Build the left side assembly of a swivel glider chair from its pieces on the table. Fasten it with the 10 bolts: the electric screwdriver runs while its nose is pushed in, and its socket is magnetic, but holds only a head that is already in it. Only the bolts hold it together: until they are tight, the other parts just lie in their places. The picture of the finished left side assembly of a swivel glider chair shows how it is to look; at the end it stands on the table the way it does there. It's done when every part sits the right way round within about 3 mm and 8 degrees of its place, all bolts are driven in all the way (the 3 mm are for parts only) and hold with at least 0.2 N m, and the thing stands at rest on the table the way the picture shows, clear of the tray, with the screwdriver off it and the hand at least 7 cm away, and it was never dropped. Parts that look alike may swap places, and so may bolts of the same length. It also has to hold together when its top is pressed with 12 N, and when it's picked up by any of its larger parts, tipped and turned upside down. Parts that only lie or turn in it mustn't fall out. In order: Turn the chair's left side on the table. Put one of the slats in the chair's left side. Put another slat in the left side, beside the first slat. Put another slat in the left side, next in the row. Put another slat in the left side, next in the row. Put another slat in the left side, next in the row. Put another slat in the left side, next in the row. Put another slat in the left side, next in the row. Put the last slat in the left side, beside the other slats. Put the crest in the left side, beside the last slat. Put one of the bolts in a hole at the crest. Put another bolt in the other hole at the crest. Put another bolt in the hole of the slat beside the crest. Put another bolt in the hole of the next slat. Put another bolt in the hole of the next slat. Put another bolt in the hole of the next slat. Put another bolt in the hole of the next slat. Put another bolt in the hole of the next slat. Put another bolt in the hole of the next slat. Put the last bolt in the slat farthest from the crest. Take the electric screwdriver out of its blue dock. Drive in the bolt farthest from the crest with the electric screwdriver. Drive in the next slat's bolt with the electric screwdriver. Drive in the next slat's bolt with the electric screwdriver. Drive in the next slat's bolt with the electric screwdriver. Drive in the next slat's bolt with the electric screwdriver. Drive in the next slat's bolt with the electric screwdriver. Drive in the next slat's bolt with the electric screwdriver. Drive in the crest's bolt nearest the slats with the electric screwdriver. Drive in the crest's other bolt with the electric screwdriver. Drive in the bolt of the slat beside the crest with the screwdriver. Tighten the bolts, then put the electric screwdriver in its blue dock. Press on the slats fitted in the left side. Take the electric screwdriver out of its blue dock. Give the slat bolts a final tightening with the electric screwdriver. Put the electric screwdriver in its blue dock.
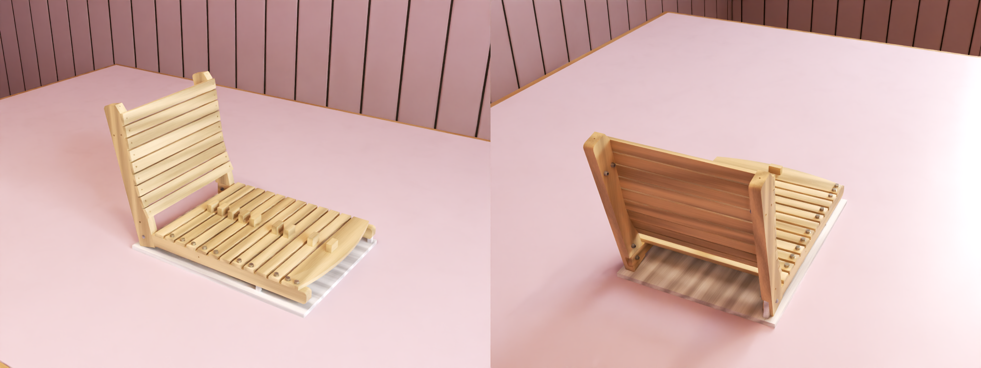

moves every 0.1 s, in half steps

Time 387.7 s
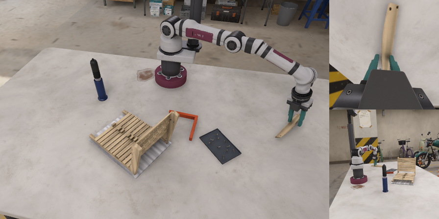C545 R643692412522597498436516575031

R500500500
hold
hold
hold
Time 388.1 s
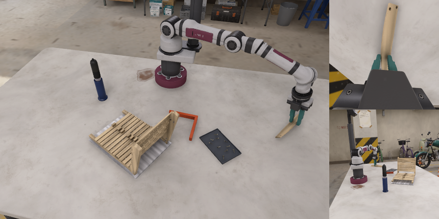C545 R643692412522598498436516575020

R500502500500500500494
R500500500
R499500498499500498493
R499498498
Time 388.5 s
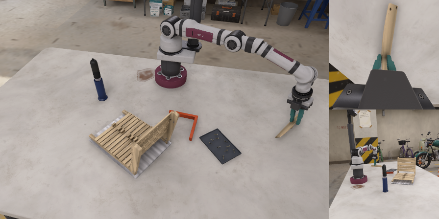C545 R643691412522598498436516576014

R501500497497500499494
R501500497
R501500497
R501500497500500500497
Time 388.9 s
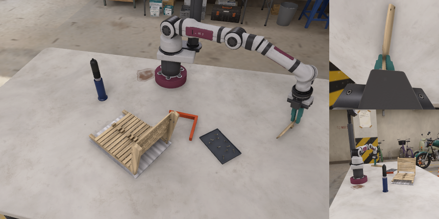C545 R643690412522597498436516575009

R501498497500500500495
R501498497
R500498500500500500508
R500498500
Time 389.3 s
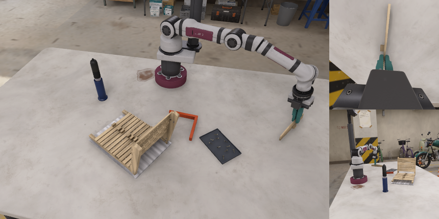C545 R643690412522598498436516575008

hold
hold
R499500503
R496500506
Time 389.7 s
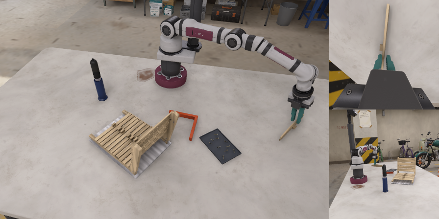C545 R643689412522598498436516575012

R493502509500500500503
R491502510
R491504510500500500509
R493508509
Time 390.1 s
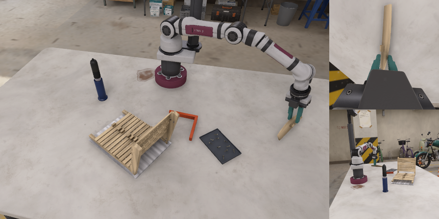C545 R641690414522597498436516575021

R496510506500500500507
R497512503
R499510503500500500507
R498510501
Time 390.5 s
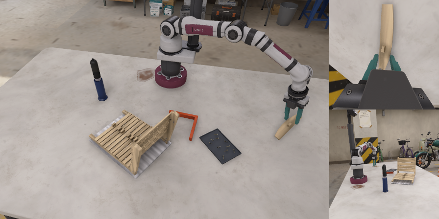C545 R641692415522597498436517575035

R498510501500498500505
R496508501
R495506504500500500500
R496502506
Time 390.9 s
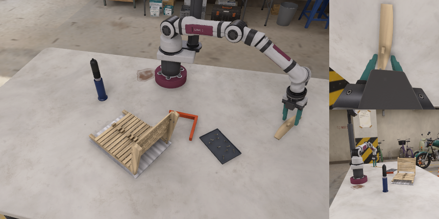C545 R640694415522597498436517575040

R494500507
R496500506
R495500504
hold
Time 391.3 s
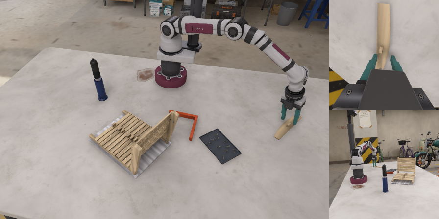C545 R639694416523597498436517575040

hold
hold
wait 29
R500496500
R500488500500498500500
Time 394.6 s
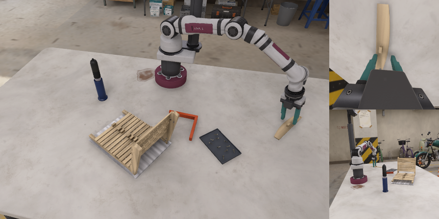C545 R639694416522597498436517575040

R500478500498490501500
R499470498494480502500
R496470495491464505500
R495476493488450507490
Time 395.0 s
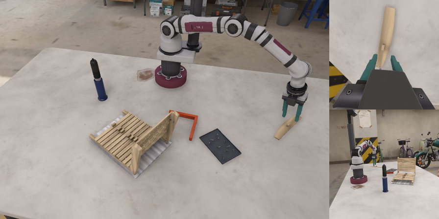C545 R639688416521598497426518565040

R495484493486442508500
R495490493484438508500
R495492491485438510500
R495492491485438510500
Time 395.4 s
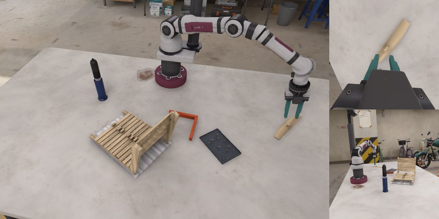C545 R638685414517598495405518526030

R495494491487436509500
R496494491487436509500
R496494491485436510500
R496494491485436510500
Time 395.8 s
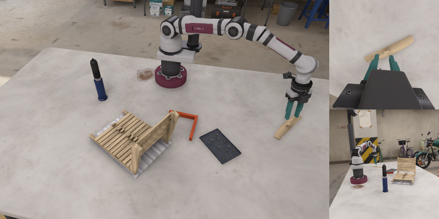C545 R637684412513599493403511479030

R496496491487440511500
R498498490487442511500
R499502492490452508500
R500504494493468505500
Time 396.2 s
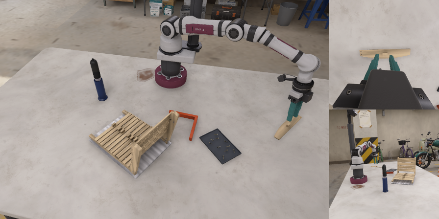C545 R636684410510599489418502442030

R499504496497482503500
hold
hold
hold
hold
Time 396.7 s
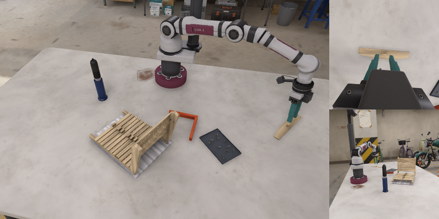C545 R636684410509599489423500436030

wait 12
R500502500
R500508500
R500516500
R500528500
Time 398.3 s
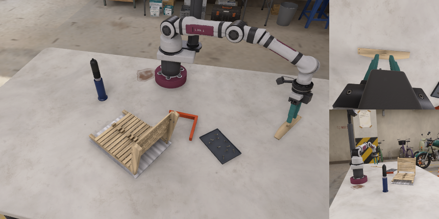C545 R636686410509599489423500436030

R500536500
R500534500
R500528500
R500518500
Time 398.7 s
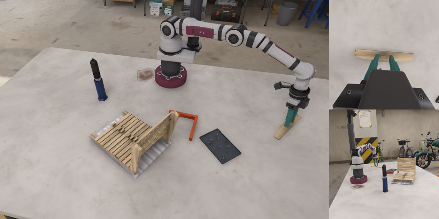C545 R636692410509599489423500436030

R501512502
hold
R502502499
R501500497498498501484
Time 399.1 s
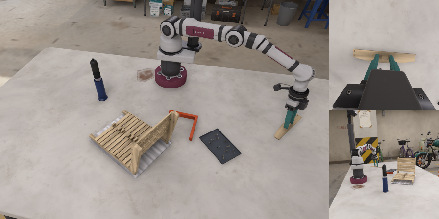C545 R636694410509599489423500436030

R500500500
R500500500500500500500
R500500500
R500500500
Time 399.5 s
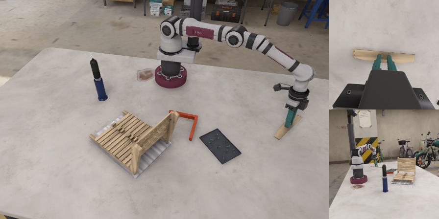C545 R636694410509599488423499436018

R500496500
R500492500500500500496
R500484500
R500476500
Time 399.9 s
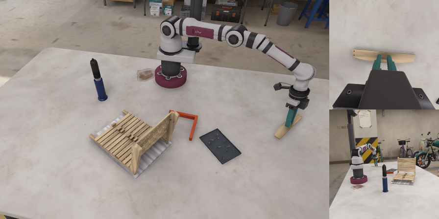C545 R636692410509599488423499436017

R500476500
R500480500
R500488500
hold
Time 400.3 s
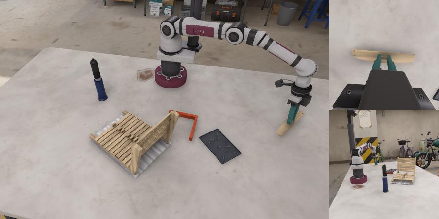C545 R636688410509599488423499436017

hold
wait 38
R498498501
R494492500
R485482499502498499500
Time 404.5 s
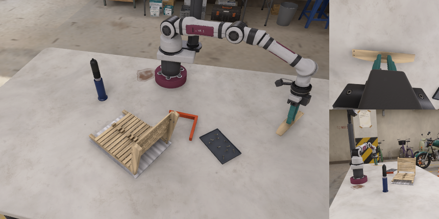C545 R636688410509599488423499436017

R463470499504496499500
R441462501506496500500
R416462504510496503500
R401466504512496504500
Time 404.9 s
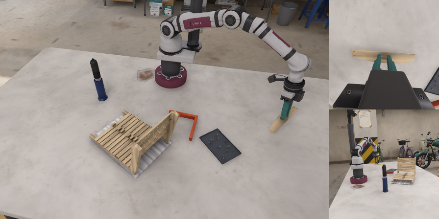C545 R625681410511599492425503433017

R393474507513496506500
R388480509513496506500
R386484510511496506500
R385486508510496505500
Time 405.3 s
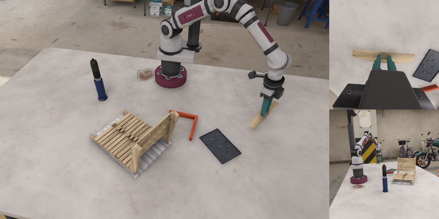C545 R603676412509600500427507432017

R387488507508498503500
R387488507508498503500
R387488507
R389488506505498502500
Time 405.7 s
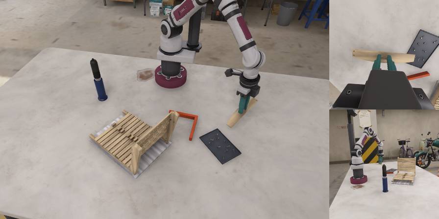C545 R580674413509599505428510431017

R389488506
R390490508503500503500
R389494506503500503500
R388496504
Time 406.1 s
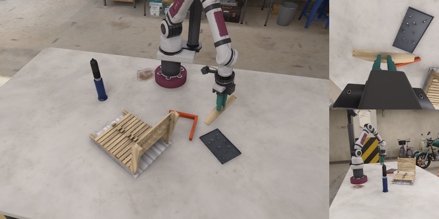C545 R558672415510599507428512431017

R387496501
R387494501
R386494499
R384494500
